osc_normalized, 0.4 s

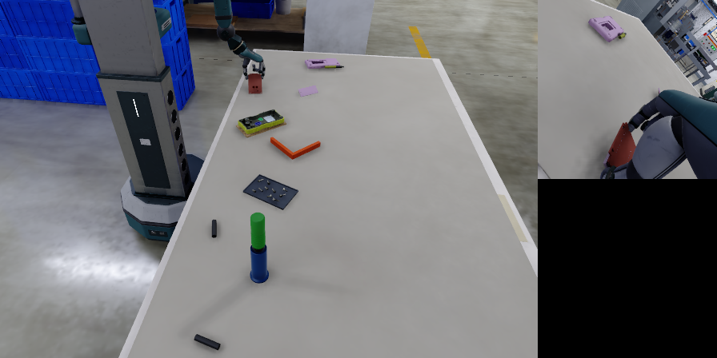R 127 -457 807, -4 -2 -100, 18 -98 1, 36, tips 15 11 124, 15 79 126, 7 45 64. Base. Camera -1406 -729 1551, 74 10 -66, 13 -99 0

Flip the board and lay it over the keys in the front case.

[-0.018, -0.078, -0.023, -0.030, -0.196, -0.276, 0.57, 0.000, 0.000, 0.000, 0.000, 0.000, 0.000, 0.000, 0.000, 0.000, 0.000, 0.000, 0.000]
